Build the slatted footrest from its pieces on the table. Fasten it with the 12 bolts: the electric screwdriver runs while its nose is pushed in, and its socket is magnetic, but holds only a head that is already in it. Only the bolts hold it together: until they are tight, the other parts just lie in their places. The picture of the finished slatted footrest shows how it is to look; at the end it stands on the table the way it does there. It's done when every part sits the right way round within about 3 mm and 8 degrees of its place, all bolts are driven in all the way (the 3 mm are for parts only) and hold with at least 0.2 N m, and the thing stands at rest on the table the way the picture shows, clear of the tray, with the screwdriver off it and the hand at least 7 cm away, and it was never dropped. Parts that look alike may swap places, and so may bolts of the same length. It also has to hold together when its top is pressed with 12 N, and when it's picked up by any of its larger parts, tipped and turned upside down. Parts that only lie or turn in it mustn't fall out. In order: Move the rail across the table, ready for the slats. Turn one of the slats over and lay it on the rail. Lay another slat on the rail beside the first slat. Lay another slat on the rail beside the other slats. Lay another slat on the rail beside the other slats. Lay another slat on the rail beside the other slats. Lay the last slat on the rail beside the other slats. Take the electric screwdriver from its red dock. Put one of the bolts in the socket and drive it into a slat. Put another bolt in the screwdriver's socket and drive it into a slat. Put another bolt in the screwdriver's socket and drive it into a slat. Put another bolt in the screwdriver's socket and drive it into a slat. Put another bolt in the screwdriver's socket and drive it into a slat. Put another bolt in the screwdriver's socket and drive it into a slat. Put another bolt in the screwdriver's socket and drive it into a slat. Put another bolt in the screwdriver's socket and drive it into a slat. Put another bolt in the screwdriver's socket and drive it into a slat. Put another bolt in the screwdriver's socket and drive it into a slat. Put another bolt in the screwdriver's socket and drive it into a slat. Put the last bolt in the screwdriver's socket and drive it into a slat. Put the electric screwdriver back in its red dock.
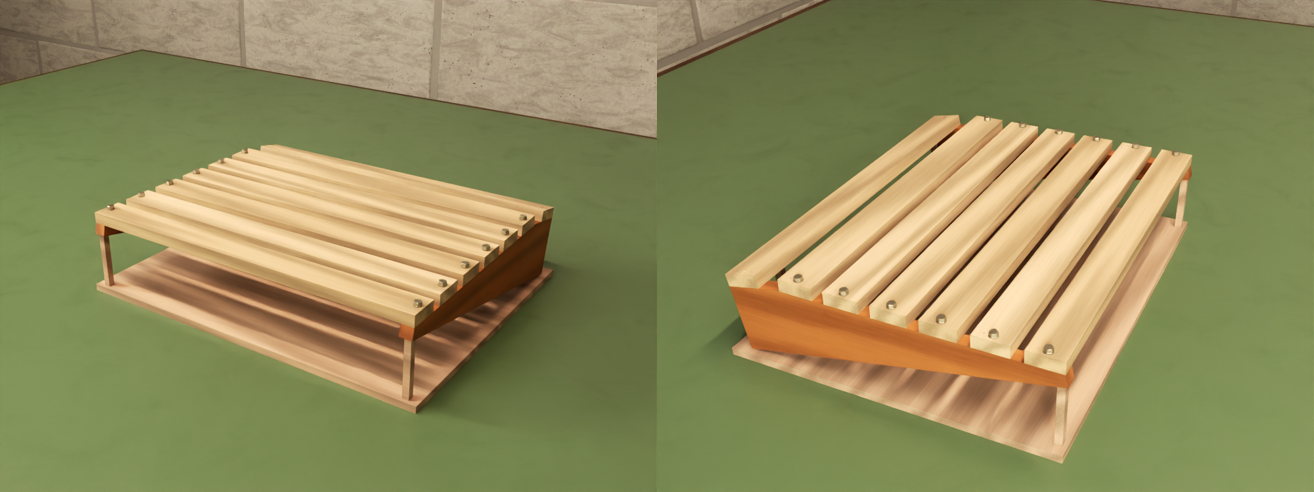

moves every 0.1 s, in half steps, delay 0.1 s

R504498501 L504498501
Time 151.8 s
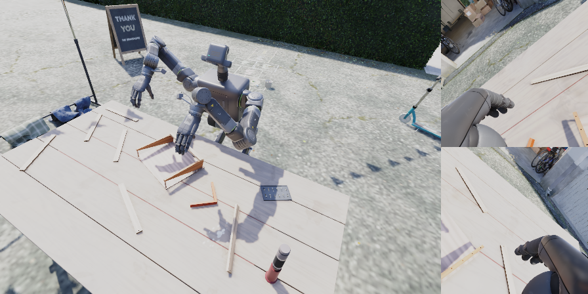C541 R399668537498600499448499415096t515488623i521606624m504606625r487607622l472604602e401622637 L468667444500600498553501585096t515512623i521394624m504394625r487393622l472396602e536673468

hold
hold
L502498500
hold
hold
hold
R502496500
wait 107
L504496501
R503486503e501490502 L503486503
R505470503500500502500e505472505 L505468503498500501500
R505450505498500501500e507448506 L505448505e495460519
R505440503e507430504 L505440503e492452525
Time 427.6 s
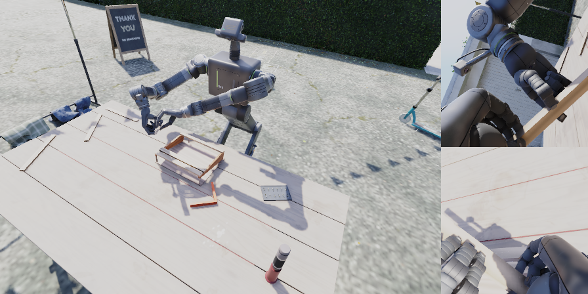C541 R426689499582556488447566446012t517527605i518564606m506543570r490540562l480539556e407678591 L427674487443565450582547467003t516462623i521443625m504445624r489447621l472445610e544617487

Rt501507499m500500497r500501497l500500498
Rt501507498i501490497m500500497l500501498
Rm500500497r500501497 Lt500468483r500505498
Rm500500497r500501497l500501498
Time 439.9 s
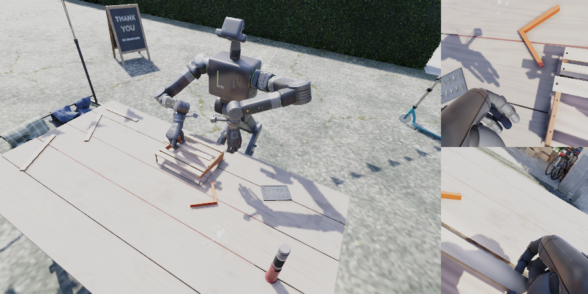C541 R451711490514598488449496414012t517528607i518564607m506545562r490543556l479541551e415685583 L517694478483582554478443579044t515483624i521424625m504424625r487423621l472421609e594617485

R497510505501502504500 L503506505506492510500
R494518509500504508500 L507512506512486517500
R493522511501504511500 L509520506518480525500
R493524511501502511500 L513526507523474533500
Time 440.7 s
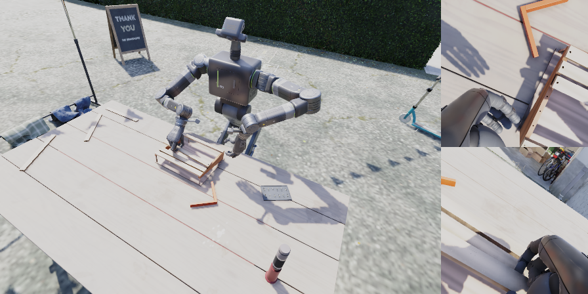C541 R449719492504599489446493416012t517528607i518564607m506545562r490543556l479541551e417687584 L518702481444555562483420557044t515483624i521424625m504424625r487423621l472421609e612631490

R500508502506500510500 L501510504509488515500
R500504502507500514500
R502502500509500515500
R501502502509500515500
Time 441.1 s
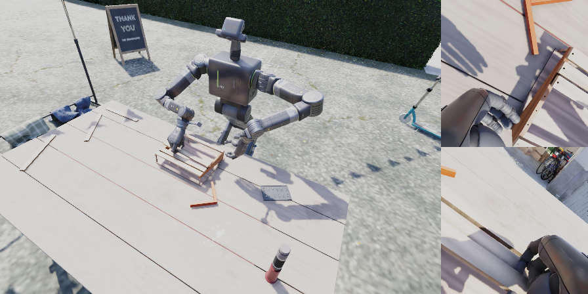C541 R449721492497600493447492415012t517528607i518564607m506545562r490543556l479541551e417686582 L518703481437549561486416553044t515483624i521424625m504424625r487423621l472421609e615634492

R500502502507500512500
R500500502506500510500
hold
R500498502501500502500
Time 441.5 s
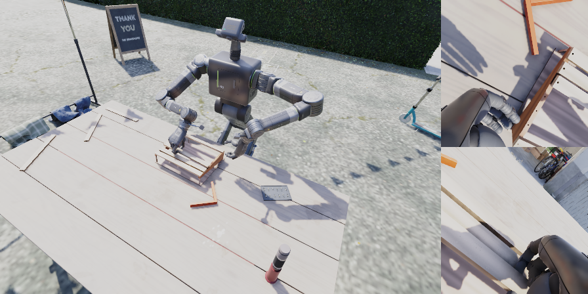C541 R449721492489599498448492415012t517528607i518564607m506545562r490543556l479541551e419685578 L518703481438549561485416553044t515483624i521424625m504424625r487423621l472421609e615634492

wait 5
Ri502490495
hold
hold
R499498504502500499500
R500498502507500496500
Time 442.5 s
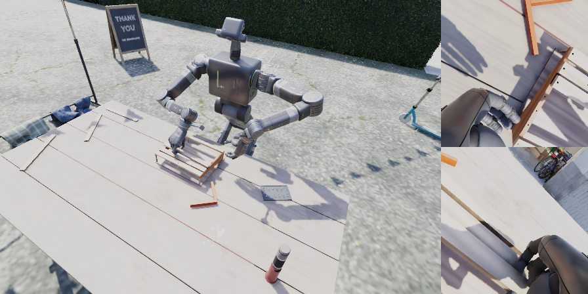C541 R449721492488599499448493415012t517528607i518564607m506545562r490543556l479541551e419685578 L518703481438549561485416553044t515483624i521424625m504424625r487423621l472421609e615634492

R498498500510500494500
R498496500507500496500
Ri501490495
R499496504500498500500
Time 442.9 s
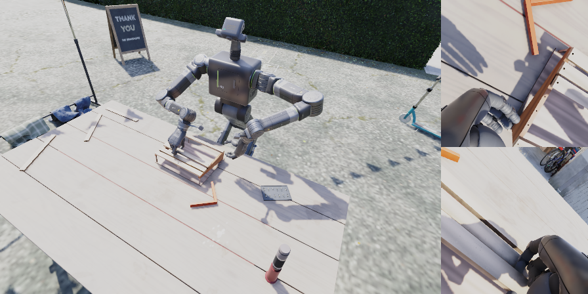C541 R449721492492600504447499415012t517528607i518564607m506545562r490543556l479541551e420684576 L518704481438549561485416553044t515483624i521424625m504424625r487423621l472421609e615634492

R497498505t501507497
R497498505500498500500
hold
hold
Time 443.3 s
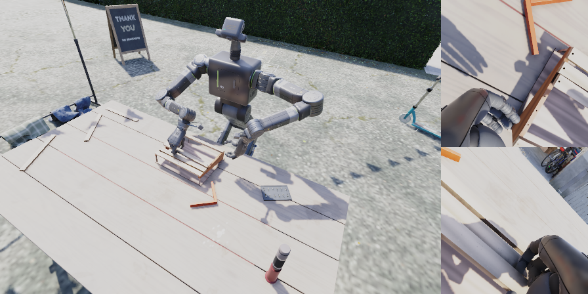C541 R448721493491600504449499414012t518528607i518564607m506545562r490543556l479541551e419684577 L518703481438549561485416553044t515483624i521424625m504424625r487423621l472421609e615634492

R501498502
hold
R501498502
Rt500507497
hold
R499498504
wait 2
R500498502t499507497
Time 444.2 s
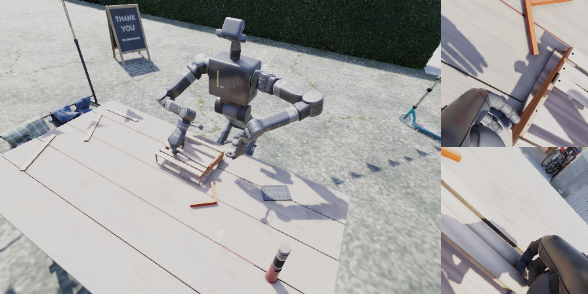C541 R449721493491600504449499414012t518528607i518564607m506545562r490543556l479541551e419685577 L518703481438549561485416553044t515483624i521424625m504424625r487423621l472421609e615634492

R502498500500498500500
hold
R500498502
hold
R497496505
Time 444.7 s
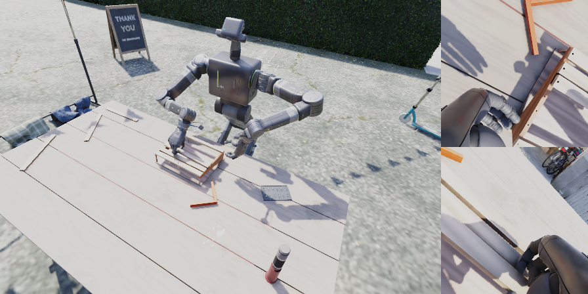C541 R449721492491600504449499414012t518528607i518564607m506545562r490543556l479541551e419684577 L518703481438549561485416553044t515483624i521424625m504424625r487423621l472421609e615634492

hold
hold
R501498502
hold
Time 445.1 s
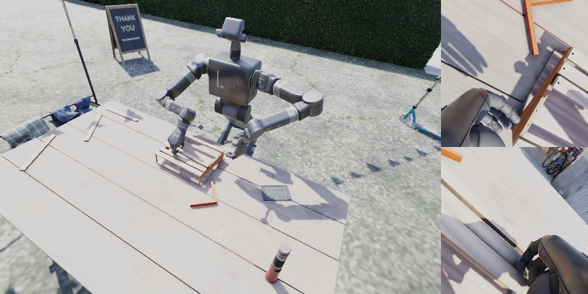C541 R448721493491600504449499414012t517528607i518564607m506545562r490543556l479541551e419684577 L518703481438549561485416553044t515483624i521424625m504424625r487423621l472421609e615634492

hold
R500498502
hold
R497498503
hold
R499498504
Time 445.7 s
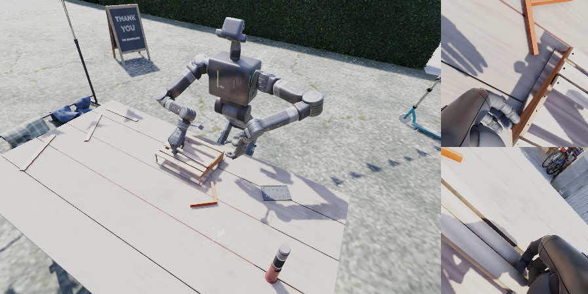C541 R449721493491600504449499414012t517528607i518564607m506545562r490543556l479541551e419684577 L518703481438549561485416553044t515483624i521424625m504424625r487423621l472421609e615634492

R501498502
R502498500
R502498500
hold
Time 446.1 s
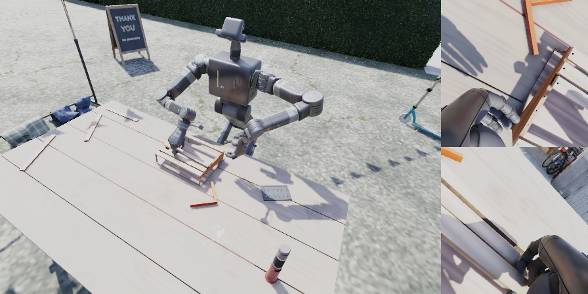C541 R449721493491600504449499414012t517528607i518564607m506545562r490543556l479541551e419685577 L518703481438549561485416553044t515483624i521424625m504424625r487423621l472421609e615634492

hold
hold
R497496503
hold
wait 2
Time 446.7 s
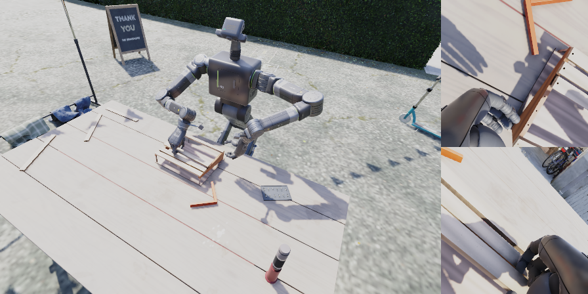C541 R449721493491600504449499414012t517528607i518564607m506545562r490543556l479541551e419685577 L518703481438549561485416553044t515483624i521424625m504424625r487423621l472421609e615634492

hold
Ri502490496
hold
hold
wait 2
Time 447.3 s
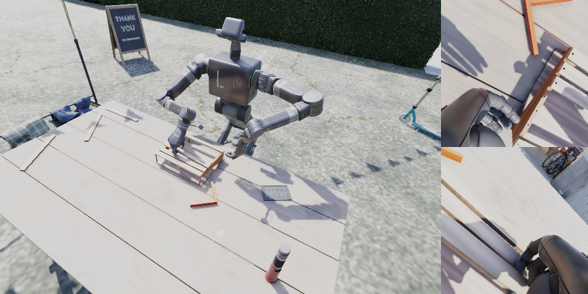C541 R449721493491600504449499414012t517528607i518564608m506545562r490543556l479541551e419684577 L518703481438549561485416553044t515483624i521424625m504424625r487423621l472421609e615634492

hold
R501500504493498502500
R501500504488498505500
R501500504490500506500
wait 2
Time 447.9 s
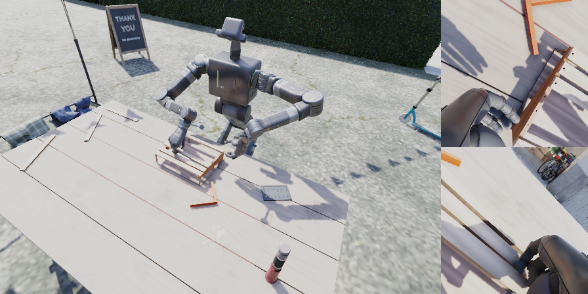C541 R449721493489599499450493414012t517528607i518564608m506545562r490543556l479541551e419685578 L518703481438549561485416553044t515483624i521424625m504424625r487423621l472421609e615634492

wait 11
Rt499505497i501492496
Rt499503498i501494497
Rt499501499i501495498
R498498501t499500499i501496498m500500501r500500501
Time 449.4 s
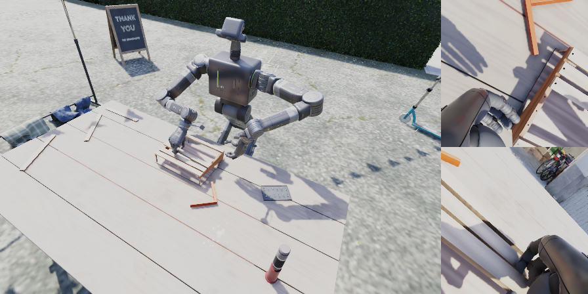C541 R449721493488599498450493414012t517528607i518564608m506545562r490543556l479541551e419686578 L518703481438549561485416553044t515483624i521424625m504424625r487423621l472421609e615634492

Rm500499502r500499502l500500501
Rt499500499i500497499m500499504r500499503l500499502
Rm500499504r500499503l500499503
Ri500498499m500500504r500499503
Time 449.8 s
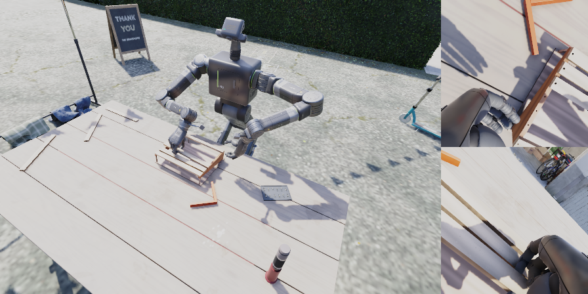C541 R449721492488599499450493414013t517526607i518564608m506544566r490542559l478541553e419686578 L518703481438549561485416553044t515483624i521424625m504424625r487423621l472421609e615634492

Rm500500503l501499502
R497496503t500500499r500499502l501499502
R495498505m500500502r500500502
R492498506i500498500r500500502l500500502
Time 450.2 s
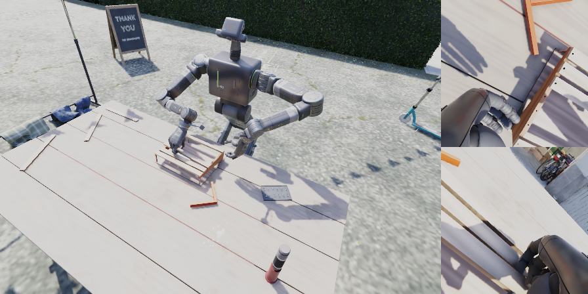C541 R448721493488599498450493414013t517526606i518564607m506544569r490541561l479539556e419685578 L518703481438549561485416553044t515483624i521424625m504424625r487423621l472421609e615634492

R487498509m500500502
R487496509 L499498504
R487496509
R487498509
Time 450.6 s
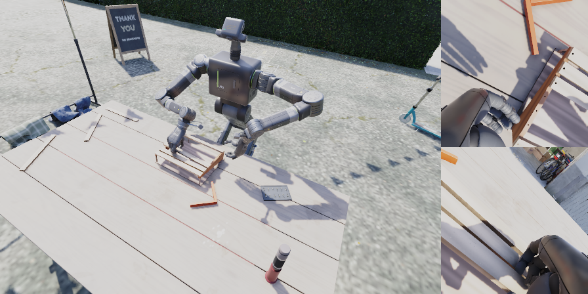C541 R447721494488599499450493414014t517526606i518564608m506544571r490541563l479540557e418685580 L518703481438549561486416553044t515483624i521424625m504424625r487423621l472421609e615634492

R487498509i500499499
Ri500499500
Rt500499500i500501500
Rt500498500i500502500
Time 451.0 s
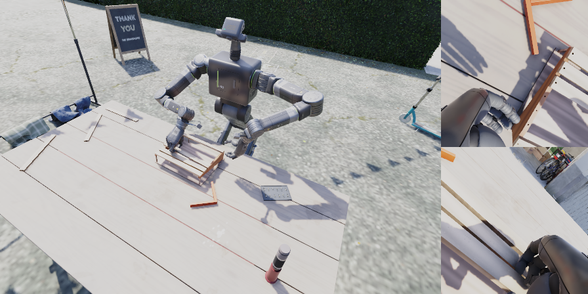C541 R445721495488599498450493414014t518525606i517565608m506544571r490541563l479540557e417685582 L518704481438549561485416553044t515483624i521424625m504424625r487423621l472421609e615634492

Rt500498500
hold
R497496503t500501500i500503500m500500501r500500502l500500501
R495496505m500500502l500500502
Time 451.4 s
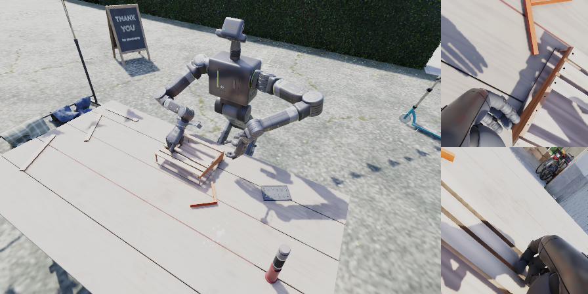C541 R445721495488599499450493414017t518524606i518567608m506544571r490541563l479540557e417685582 L518704481438549561485416553044t515483624i521424625m504424625r487423621l472421609e615634492

R491494504m500500503
R489496503r500499502
R488496505
R488498505t499501500l500499501
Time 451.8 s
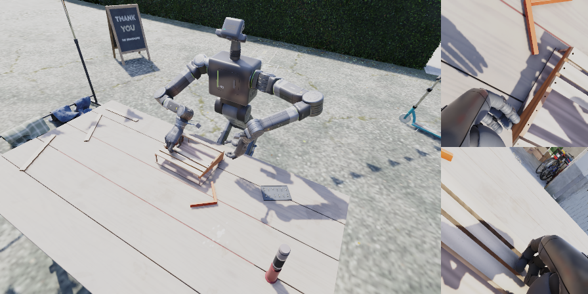C541 R443721495488599499450493414017t518524607i518569608m506544574r490540565l479540559e416685582 L518704481438549561485416553044t515483624i521424625m504424625r487423621l472421609e615634492

R488498505e490492506
R486500505
R486500505t498502500
R489500503t498503499
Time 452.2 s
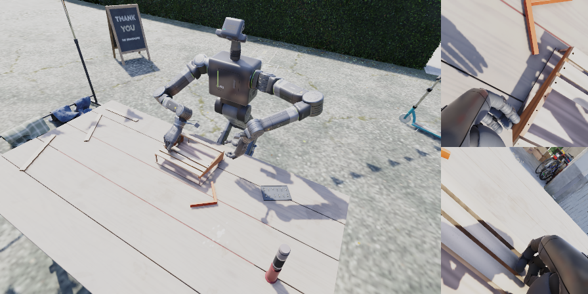C541 R441721496488599499450493414018t518524607i518569608m506544574r490540566l479539560e414684583 L518704481438549561485416553044t515483624i521424625m504424625r487423621l472421609e615634492

R489498503
R487498503
R487500503
R495500503
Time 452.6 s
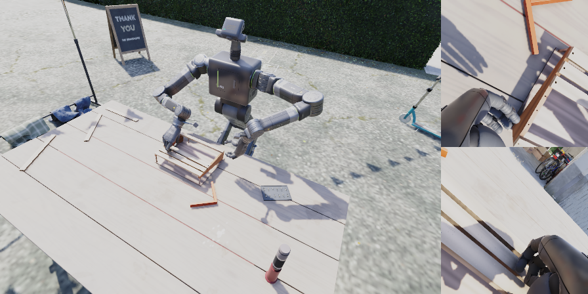C541 R440721496488599498450493414018t517524607i518569608m506544574r490540566l479539560e414683585 L518703481438549561486416553044t515483624i521424625m504424625r487423621l472421609e615634492

R503500503t500503499
R510500502
R512498503t501503499
R512498501
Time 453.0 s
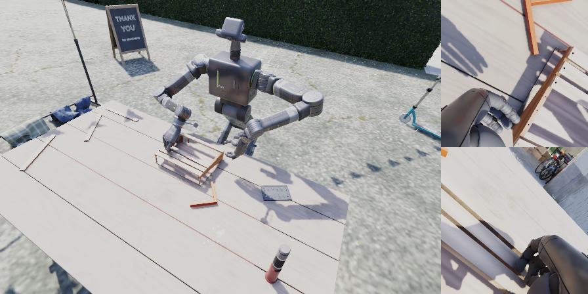C541 R440721497488599498450493414016t516526606i518569608m506544574r490540566l479539560e414684585 L518704481438549561485416553044t515483624i521424625m504424625r487423621l472421609e615634492

R512498501t501500500
R511498499
R511498499t500498501
R511496499
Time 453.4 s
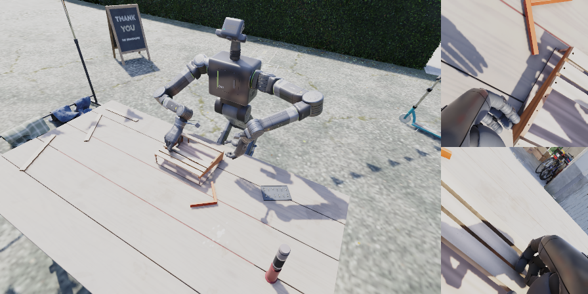C541 R443721496488599498450493414015t517526606i518569608m506544574r490540566l479539560e415684583 L518704481438549561485416553044t515483624i521424625m504424625r487423621l472421609e615634492

R508498500
R508498500
R506498500
hold
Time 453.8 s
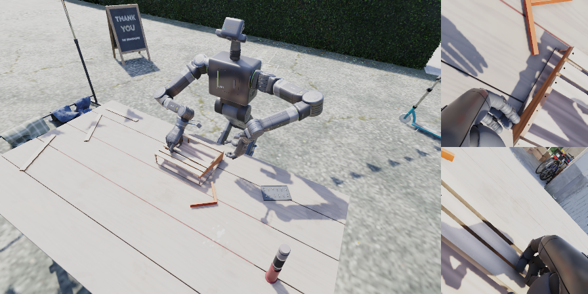C541 R445721495488599498450493414016t517525607i517569608m506544574r490540566l479539560e416685582 L518704481438549561485416553044t515483624i521424625m504424625r487423621l472421609e615634492

R501498502
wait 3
Ri499499500
hold
hold
Ri500499499
Rt499496500i499503499
hold
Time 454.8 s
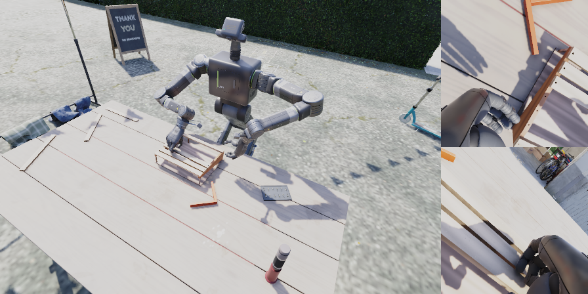C541 R445721495488599499450493414017t517524607i517569607m506544574r490540566l479539560e416685582 L518704481438549561485416553044t515483624i521424625m504424625r487423621l472421609e615634492

Rt500497500i499504500
Ri500501500
R500496502
R500492502
R499484504
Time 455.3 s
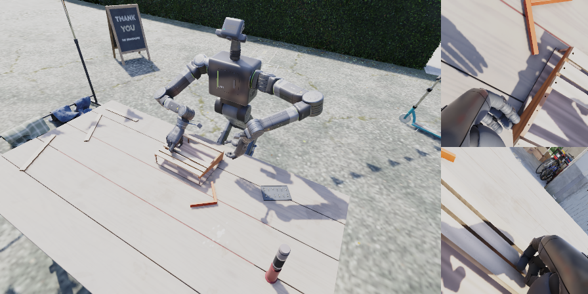C541 R445721495488599499450493414022t517522607i517573607m506544574r490540566l479539560e416685582 L518704481438549561485416553044t515483624i521424625m504424625r487423621l472421609e615634492

R497474505
R489468512501498496500
R476462523504496493500
R457464539505494487500
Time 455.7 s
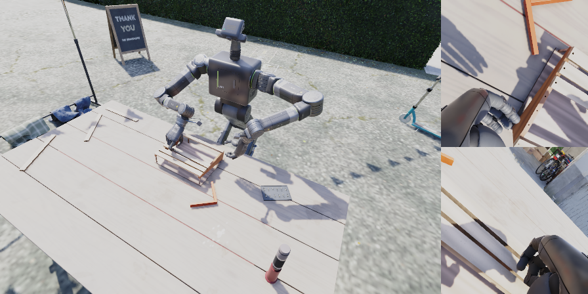C541 R444716497490599499450494413022t517522607i517572607m506544574r490540566l479539560e414682583 L518704481438549561486416553044t515483624i521424625m504424625r487423621l472421609e615634492

R439470553509490482500e450468568
R426480564510488476500
R421482569511488474500
R418486570511488472500
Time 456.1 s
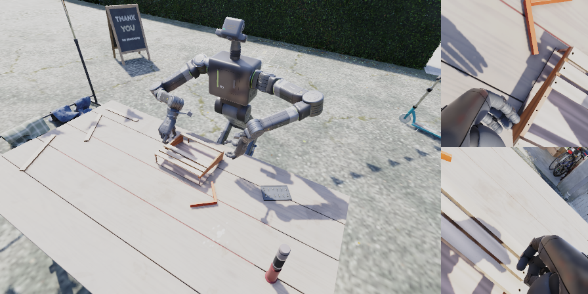C541 R432711507503600505456505410022t517521607i517572607m506544574r490540566l479539560e404676599 L518703481438549561486416553044t515483624i521424625m504424625r487423621l472421609e615634492

R417486570511486472500
R419486566513486472500
R429486561510488476500
R444490550509492482500
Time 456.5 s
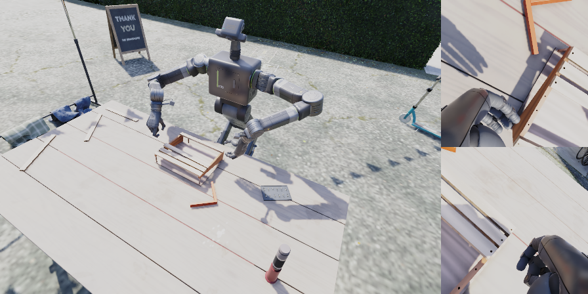C541 R417709521520597514467520408022t517521607i517572607m506544574r490540566l479539560e399670614 L518703481438549561485416553044t515483624i521424625m504424625r487423621l472421609e615634492

R460494537507494487500
R476496521504496491500
R489496510
hold
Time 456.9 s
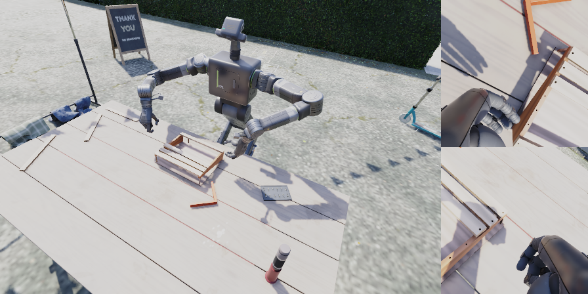C541 R410708527528594518472526407022t517521607i517572607m506544574r490540566l479539560e398668618 L518703481438549561485416553044t515483624i521424625m504424625r487423621l472421609e615634492

hold
hold
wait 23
R505500495500502502500
R513500489497502503500
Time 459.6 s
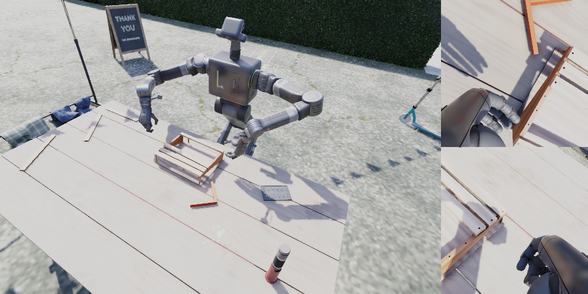C541 R410707527528594519473526408022t517521607i517572607m506544574r490540566l479539560e398668618 L518703481438549561485416553044t515483624i521424625m504424625r487423621l472421609e615634492

R529502474496504507500
R542504463495508511500
R560508451492512515500
R567510445491514518500e512522443
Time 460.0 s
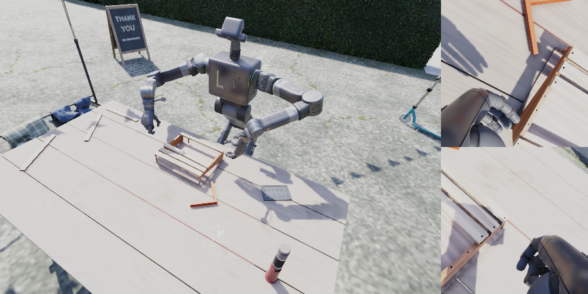C541 R416709521523596515467522408022t517521607i517572607m506544574r490540566l479539560e400671612 L518703481438549561485416553044t515483624i521424625m504424625r487423621l472421609e615634492

R573512440491514518500
R573512438491514518500
R573514438489514518500
R571514437489514518500
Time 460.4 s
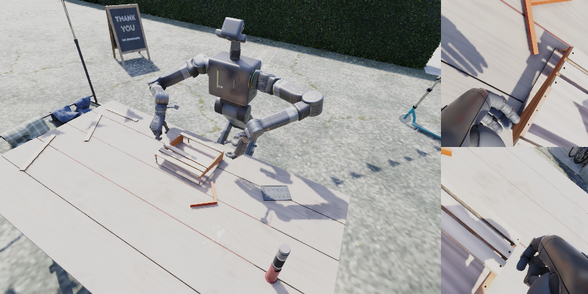C541 R430711509512599507456512411022t517521607i517572607m506544574r490540566l479539560e405677597 L518703481438549561485416553044t515483624i521424625m504424625r487423621l472421609e615634492

R564516442491512518500
R558518449492512516500
R547520460493508513500
R533522473494506509500
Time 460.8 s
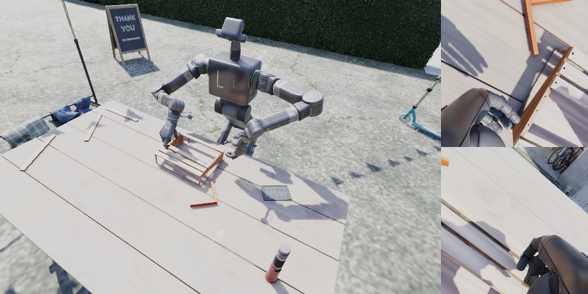C541 R442715497501600501448501415022t517521607i517572607m506544574r490540566l479539560e413682583 L518704481438549561485416553044t515483624i521424625m504424625r487423621l472421609e615634492

R518524486497504505500
R507524496
R501518502
R500512502
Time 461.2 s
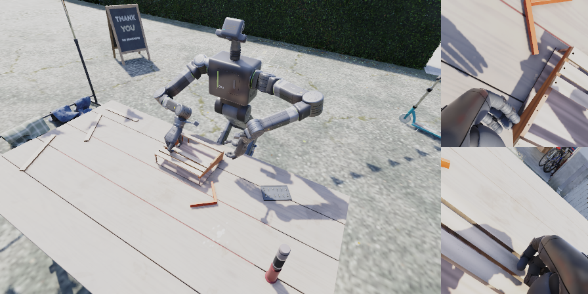C541 R445720494498600499446498416022t517521607i517572607m506544574r490540566l479539560e416685582 L518704481438549561485416553044t515483624i521424625m504424625r487423621l472421609e615634492

R500506502
hold
hold
hold
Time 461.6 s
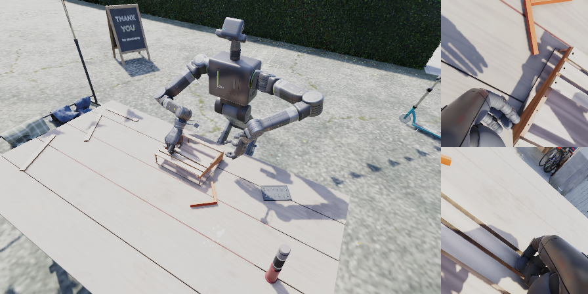C541 R445721494498600499446498416022t517521607i517572607m506544574r490540566l479539560e416685582 L518704481438549561485416553044t515483624i521424625m504424625r487423621l472421609e615634492

hold
Rt500503500i500498501
Rt500501499i500499500
Rm500500499r500500499l500501499
Rt500501499i500499499m500500498r500501498
Rt500501500l500500498
Rl500500499
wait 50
R497498503
R493496504e493492502
R488496505
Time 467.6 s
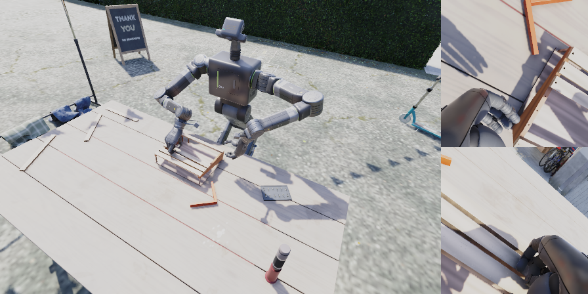C541 R445721494498600499446498416018t517524606i517570607m506544572r490541564l479539558e416685582 L518704481438549561485416553044t515483624i521424625m504424625r487423621l472421609e615634492

R488496507
R488498507
R488498507t500501500
R488498505
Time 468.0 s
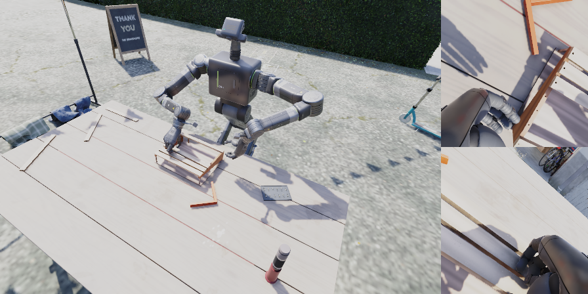C541 R443721495498600499446498416019t517524606i517570607m506544572r490541564l479539558e415684583 L518704481438549561485416553044t515483624i521424625m504424625r487423621l472421609e615634492

R486498505
R486498505
R484498506
R486500505
